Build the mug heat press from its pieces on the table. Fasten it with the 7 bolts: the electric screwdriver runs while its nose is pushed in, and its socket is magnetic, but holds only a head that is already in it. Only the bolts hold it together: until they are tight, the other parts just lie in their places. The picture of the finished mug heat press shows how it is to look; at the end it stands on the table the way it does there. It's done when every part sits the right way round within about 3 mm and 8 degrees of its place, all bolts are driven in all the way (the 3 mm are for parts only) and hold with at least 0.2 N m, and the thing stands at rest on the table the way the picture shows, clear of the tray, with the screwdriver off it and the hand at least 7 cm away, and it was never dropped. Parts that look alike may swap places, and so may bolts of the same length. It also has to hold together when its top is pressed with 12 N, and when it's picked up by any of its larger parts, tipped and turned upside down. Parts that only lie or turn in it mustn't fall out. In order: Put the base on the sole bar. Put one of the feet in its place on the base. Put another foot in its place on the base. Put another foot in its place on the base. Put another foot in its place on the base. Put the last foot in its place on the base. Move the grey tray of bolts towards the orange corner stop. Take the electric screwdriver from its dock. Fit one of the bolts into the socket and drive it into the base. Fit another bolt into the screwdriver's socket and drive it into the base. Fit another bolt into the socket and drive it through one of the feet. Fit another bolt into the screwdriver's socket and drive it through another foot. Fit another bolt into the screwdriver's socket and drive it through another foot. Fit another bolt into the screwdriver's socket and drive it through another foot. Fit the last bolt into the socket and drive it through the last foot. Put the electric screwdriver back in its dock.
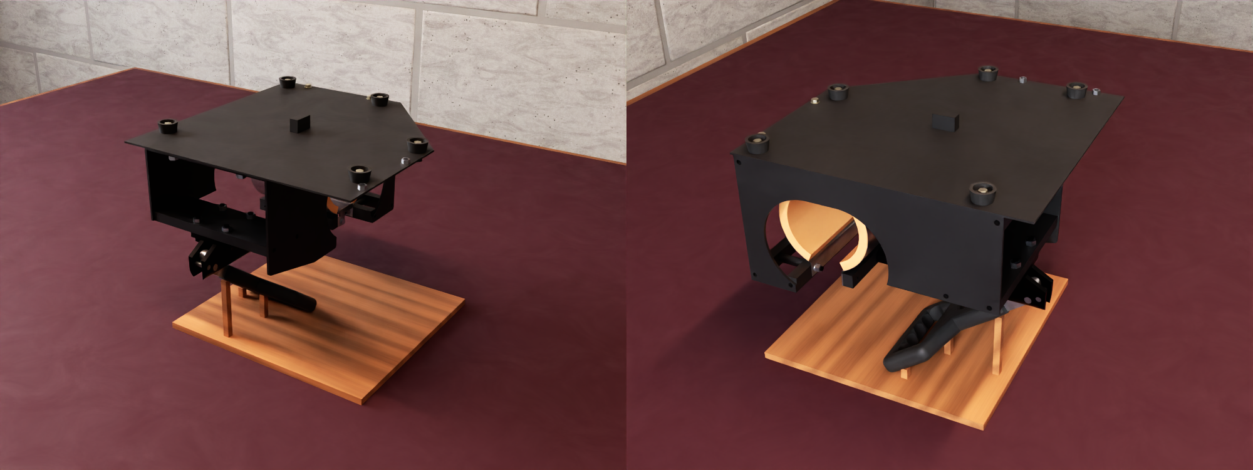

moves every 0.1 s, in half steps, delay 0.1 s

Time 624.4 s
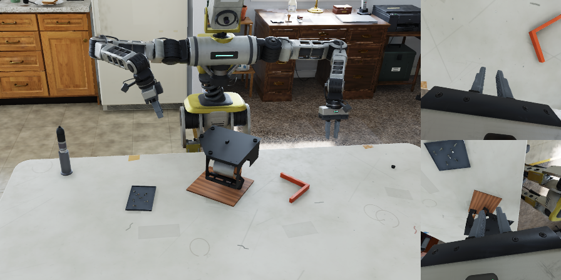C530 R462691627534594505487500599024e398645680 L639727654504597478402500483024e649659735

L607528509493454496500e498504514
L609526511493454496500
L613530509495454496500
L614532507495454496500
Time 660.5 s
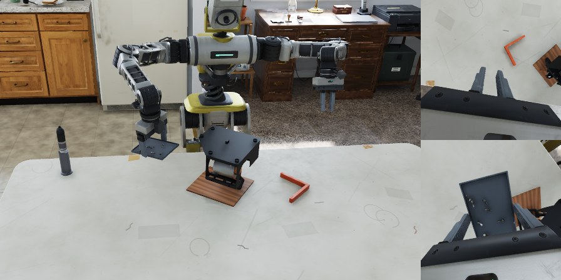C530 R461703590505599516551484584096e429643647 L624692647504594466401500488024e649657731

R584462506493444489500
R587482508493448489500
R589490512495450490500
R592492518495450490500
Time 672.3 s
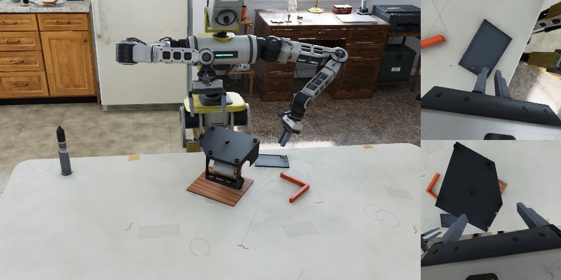C530 R504692629505596473402500482110e431638647 L587746671468594490470500596017e649666727

R383500480499536502500e417514561
R382500479499534502500
R380500478499534502500
R382498479499536502500
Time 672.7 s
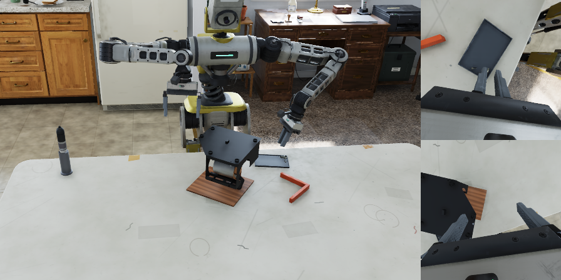C530 R479691625498596472400500508110e413642660 L587746672468594490470500595017e649666728

R382496484499536502500
R381498492496536502500
R380500496497534503500
R382502500499534502500
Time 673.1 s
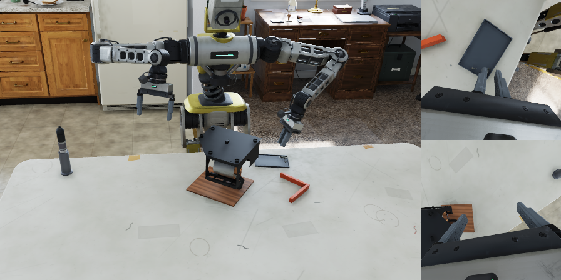C530 R453691622490595472406500534110e400648675 L587746671468594490470500595017e649666728

R385502503499536502500
R384504507499536502500
R383504509499534502493
R382504510499536502500
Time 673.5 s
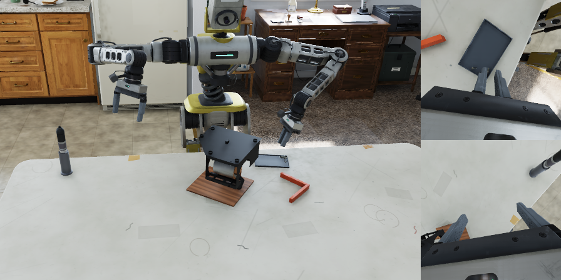C530 R428692622483595475418500557110e394654689 L587746671468594490470500595017e649666728

R383502511497536503486
R384500517499536504500
R384498523500534503487e496522539
R384496523499534502500 Le500496500
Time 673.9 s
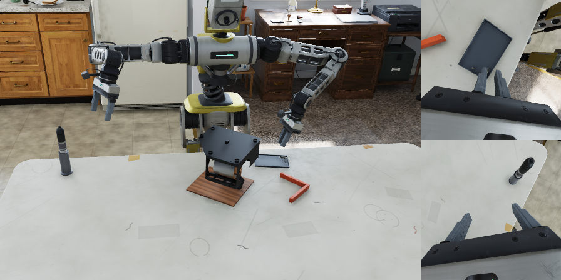C530 R403692626475595480436499577079e391658701 L587746672468594490470500595017e649666728

R385492521499534502484e499514523
R388496521500534503500 Le501496498
R395506522500534503496e499516510
R411512519497528503500
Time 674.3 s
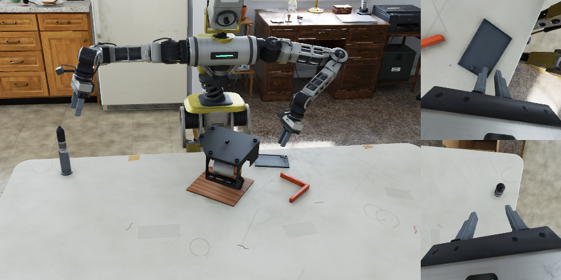C530 R378691630470594487457499590058e391661706 L587746671468594490470500595017e649666728

R431522517500522503500 L500500503
R459526508500512503500
R483528501499504502500
R494518500499502502500
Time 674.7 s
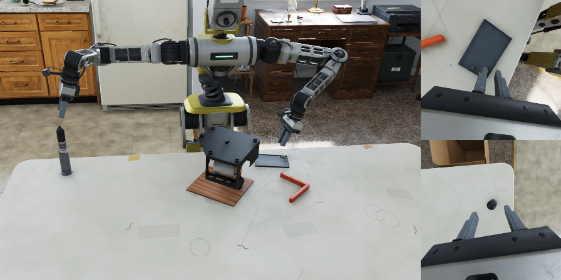C530 R366696633468594490470499595058e391662708 L587746672468594490470500595017e649666728

hold
hold
hold
hold
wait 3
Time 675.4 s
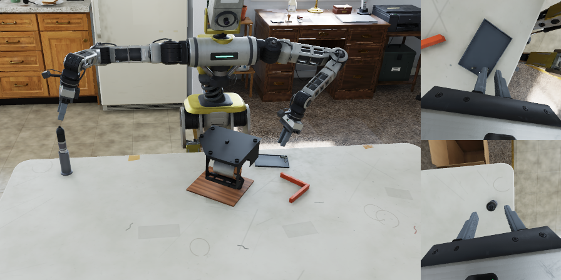C530 R365698633467594490470500596058e391662708 L587746672468594490470500595017e649666728

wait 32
R496506499 L503502497500506497500
R491518495 L504504493502516494500
R486536491 L506506487502530488500
R483554489 L511510481503544481500
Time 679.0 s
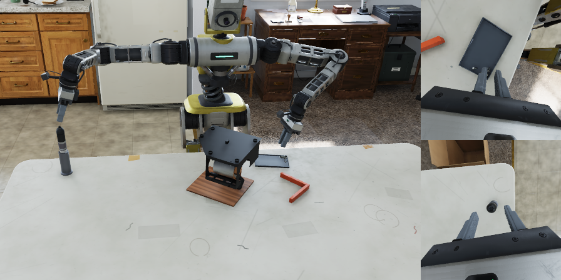C530 R364700632467594490470500596058e391662708 L588746671470595493478500598017e649667726

R486570491 L515512473501560474495
R495582496 L514514468497572469500
R500580500 L514518465495572469500
R498566499 L511522468493562474500
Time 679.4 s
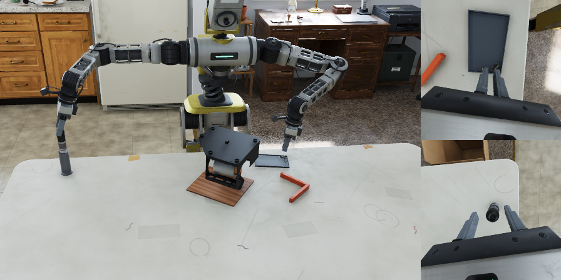C530 R362716631467594491471499596058e391661707 L591749665488599502524501597012e647672714

R498552499 L509524476494544482500
R498540499 L506526487495524490500
R499528502 L504522495
R499516502 L501510498498502499500
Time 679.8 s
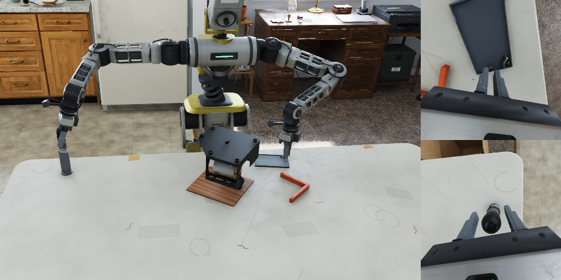C530 R361726631467594490471500596058e391661706 L593754660500600500550500586012e644676706

R499508502
hold
R498500499500500500460
R498498499500500500460
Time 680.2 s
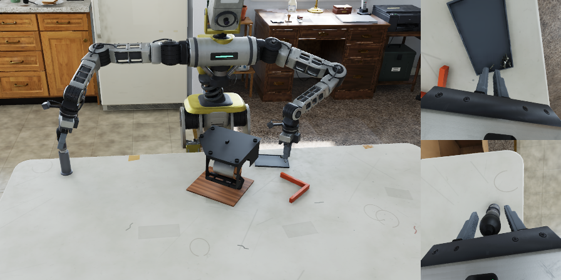C530 R361728631467594490470500596058e391661706 L593755660500600500551500586012e643676706

R500498500500500500460
R501500498498500499470
hold
hold
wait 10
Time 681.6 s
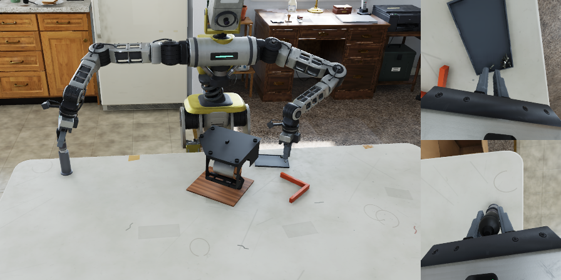C530 R361728631467594490471499596030e391661706 L593755660500600500550500586012e643676706

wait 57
L500502500500498500500
L502502504498488499500
L502504510497476495497
L506504518495460488506e500500500
L508504528494446482500
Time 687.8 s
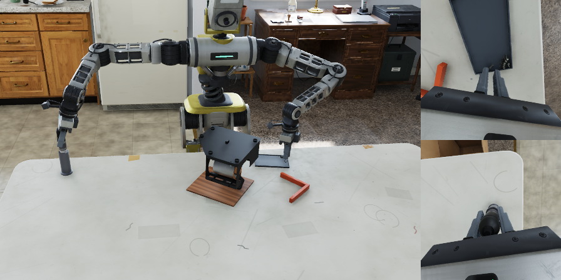C530 R361728631467594490471499596030e391661706 L593755661502600499542500591008e644677707

L510504535497432476500
L511506540498422475492
L512504536499426476500
L509502533504436480500
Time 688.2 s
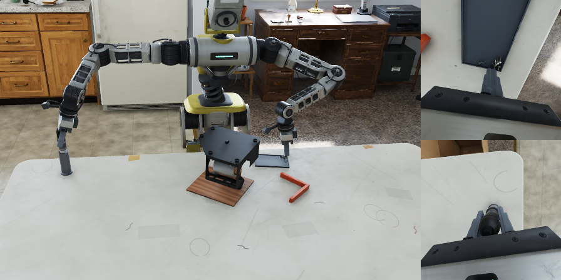C530 R361728631467594490471499596030e391661706 L595756668518598501496500600000e642679705

L507502526504452485500
L503502518503468490500
L501502508502484494500
L500502503501494498500
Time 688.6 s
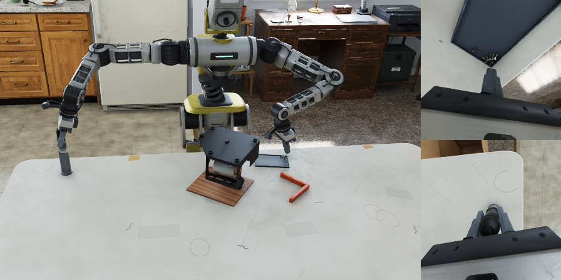C530 R361728631467594490471499596030e391661706 L597757674528595512460500592000e640683703

L500500500
hold
hold
hold
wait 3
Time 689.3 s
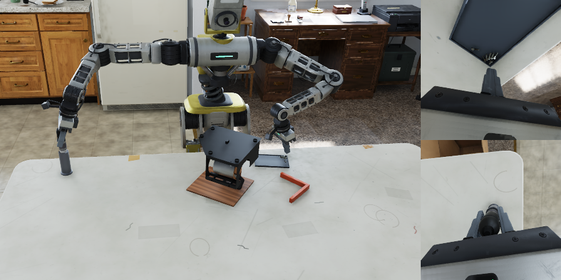C530 R361728631467594490471499596030e391661706 L596757674528595513457500591000e640683703

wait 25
L500502500
L503508500
L503516500
L502514501
L500508500
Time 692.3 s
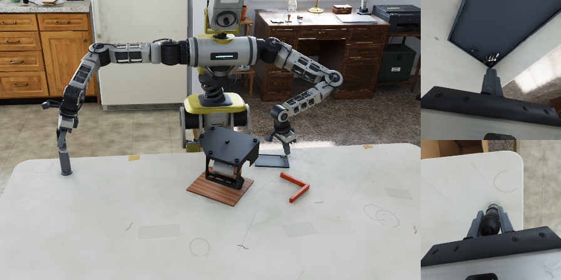C530 R361728631467594490471499596030e391661706 L597759674528595513457500590000e640684703

L494504498
L490502497
L488500495
L487500494
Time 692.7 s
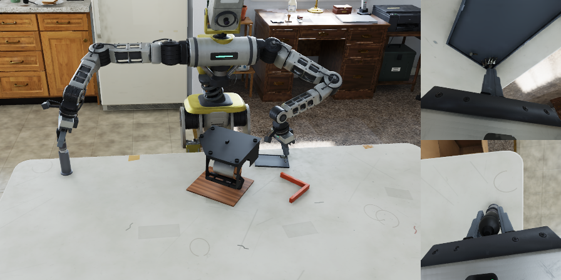C530 R361728631467594490471499596030e391661706 L595759674528595513458500591000e639685702

L485500493
L487500494
L487500494
L487500494
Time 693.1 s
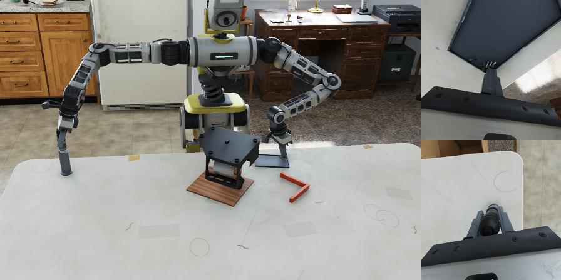C530 R361728631467594490471499596030e391661706 L592759673528595513458500591000e638686700

L487500494500502500500
L485500493500504500500
L484500494500506500500
L484500494500508500500
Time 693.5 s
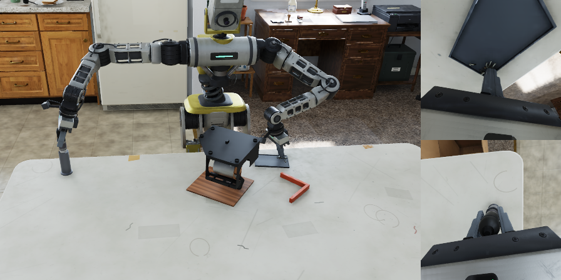C530 R361728631467594490471499596030e391661706 L589759671528595513459500591000e636687697

L481500495500510500500
L481502495500510500500
L481502495500512500500
L483500496500512500500
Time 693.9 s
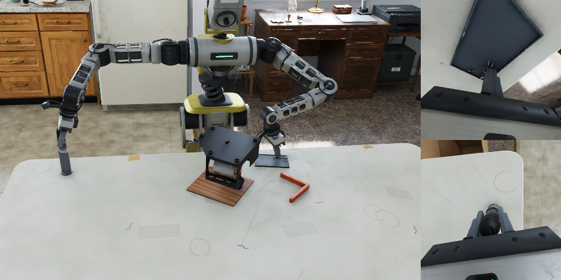C530 R361728631467594490471499596030e391661706 L585759670529595510466500594000e633689694

L483500496500512500500
L485500496500510500500
L490500497500506500500
hold
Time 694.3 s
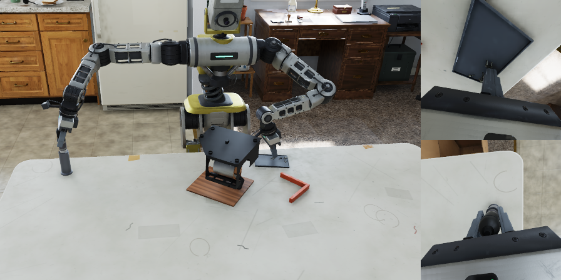C530 R361728631467594490471499596030e391661706 L582759669530595508474500596000e631690691

hold
hold
hold
hold
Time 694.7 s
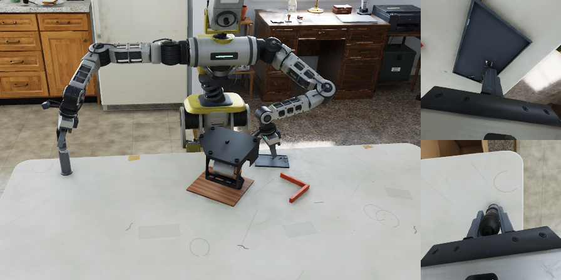C530 R361728631467594490471499596030e391661706 L582759669530595508474500597000e630690691

hold
hold
hold
hold
hold
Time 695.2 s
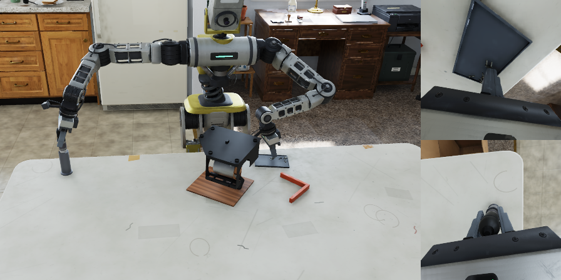C530 R361728631467594490471499596030e391661706 L582759669530595508474500597000e630690691

hold
hold
hold
hold
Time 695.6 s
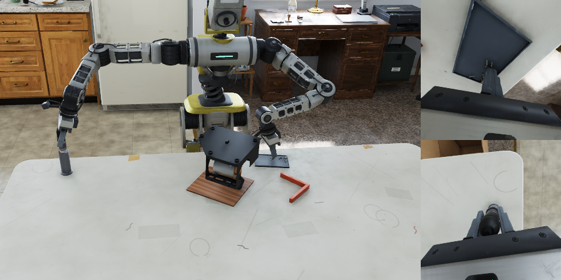C530 R361728631467594490471499596030e391661706 L582759669530595508474500597000e630690691

hold
hold
hold
hold
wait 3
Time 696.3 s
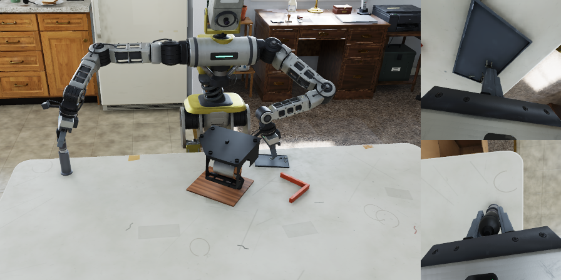C530 R361728631467594490471499596030e391661706 L582759669530595508474500597000e630690691

hold
hold
hold
hold
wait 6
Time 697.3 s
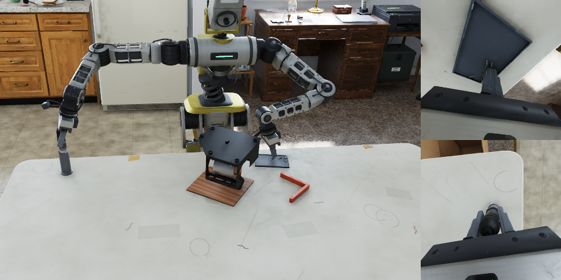C530 R361728631467594490471499596030e391661706 L582759669530595508474500597000e630690691

hold
hold
hold
hold
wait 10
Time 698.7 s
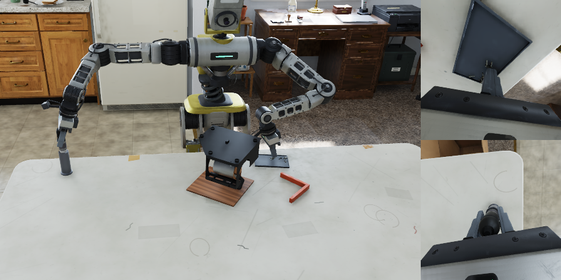C530 R361728631467594490471499596030e391661706 L582759669530595508474500597000e630690691

hold
hold
hold
hold
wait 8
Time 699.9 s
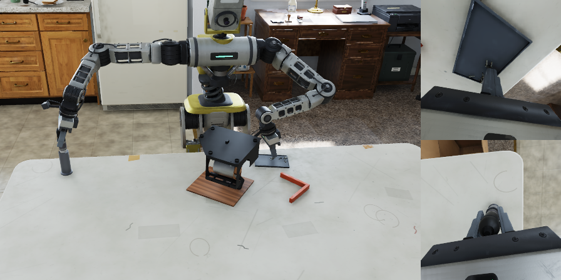C530 R361728631467594490471499596030e391661706 L582759669530595508474500597000e630690691

hold
hold
hold
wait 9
L499500502
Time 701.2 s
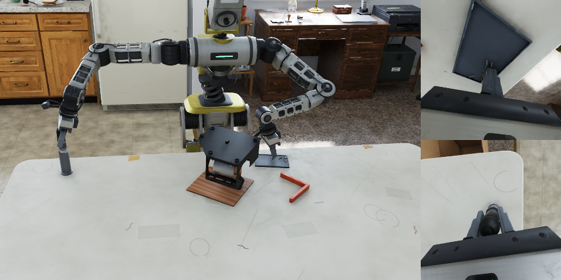C530 R361728631467594490471499596030e391661706 L582759669530595508474500597000e630690691

L498500506
L492500506
L487500502
L484500497
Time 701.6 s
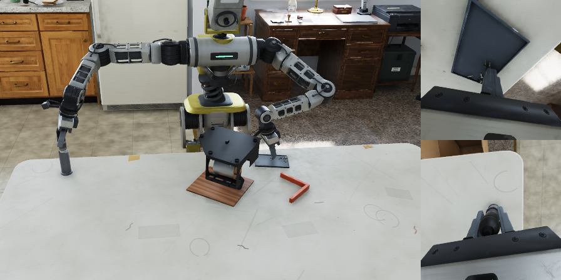C530 R361728631467594490471499596030e391661706 L581759670530595508474500597000e630691691

L481500495
L480500493
L480500493e484502481
L477500493
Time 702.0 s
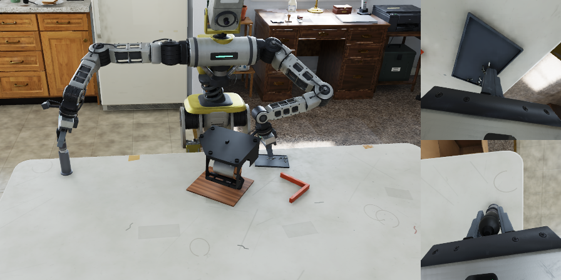C530 R361728631467594490471499596030e391661706 L577759669530595508474500597000e627692688

L477500493
L480500496
L485500496
L494494498
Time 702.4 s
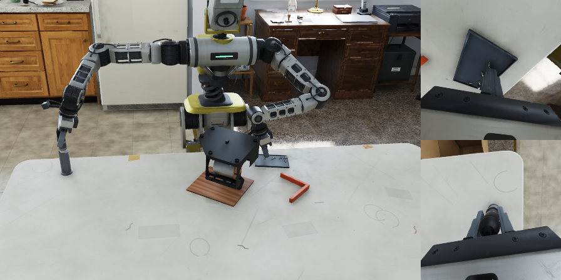C530 R361728631467594490471499596030e391661706 L572759668530595508474500597000e624693685

L504486498502502501500
L519486496500506500500
L537492490500512500500
L558498484500518500500
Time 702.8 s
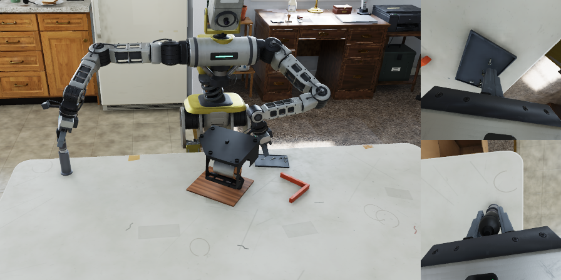C530 R361728631467594490471499596030e391661706 L573757667530595508476500597000e624692685

L575500479500524500500
L579502478500526500500
L576506478500526500500
L562506482500520500500
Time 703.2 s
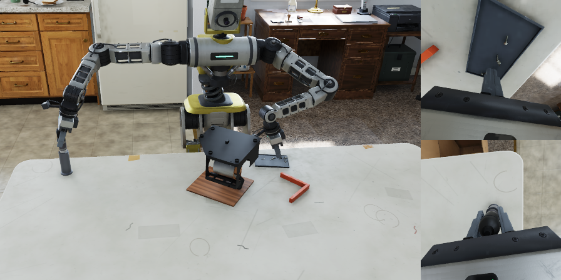C530 R361728631467594490471499596030e391661706 L588757663531595503492500600000e634685692

L544502488500514500500
L524500494500508500500
L508500496
L501500498
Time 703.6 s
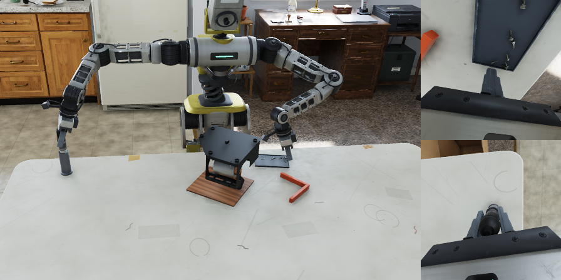C530 R361728631467594490471499596030e391661706 L598758661531595499503500600000e638681697

hold
hold
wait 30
L498504499
L497512497
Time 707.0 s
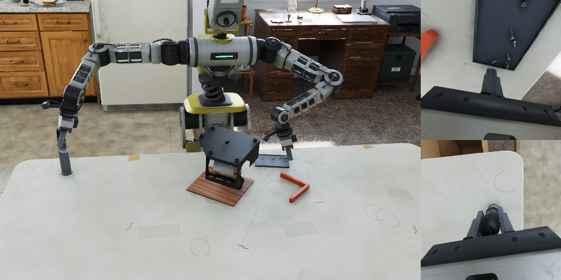C530 R361728631467594490471499596030e391661706 L598758661531595499503500600000e638681697

L495514496
L494508498
L493502499500498500500
L488498498500496500500
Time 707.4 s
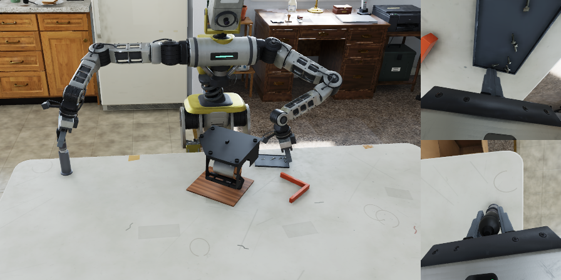C530 R361728631467594490471499596030e391661706 L597760660531595499503500600000e637682696

L484498497500494500500
L482498500500494500500
L482498500500496500500
L480498499500496500500
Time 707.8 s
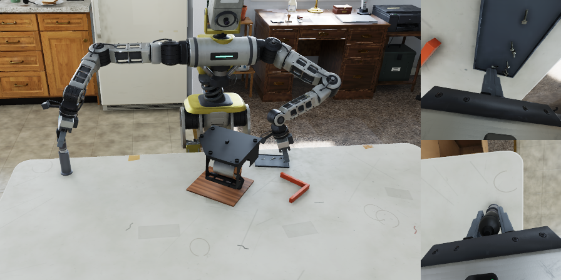C530 R361728631467594490471499596030e391661706 L594759660531595500499500600000e636684694

L480500499500496500500
L480500499500496500500
L477500496500496500500
L474498497500496500500
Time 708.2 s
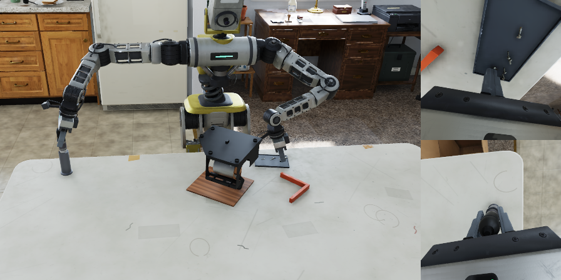C530 R361728631467594490471499596030e391661706 L589759660531595501497500600000e633685691

L474500497500496500500
L477502496500496500500
L476504498500496500500
L474502499500496500500
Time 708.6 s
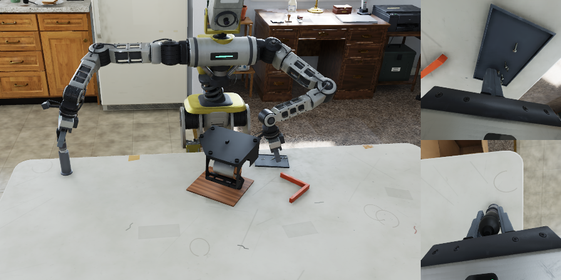C530 R361728631467594490471499596030e391661706 L584759659531595502494500600000e630687688

L474500499500496500500
L477500499500496500500
L482502500
L484500500500498500500
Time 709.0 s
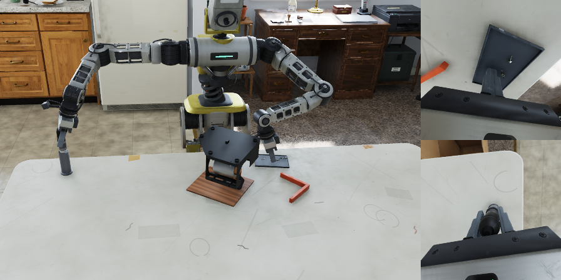C530 R361728631467594490471499596030e391661706 L579759659531595503491500600000e626690685

L496494502499496502500
L507484504499494502500
L522484508500486500500
L535492517500468500500
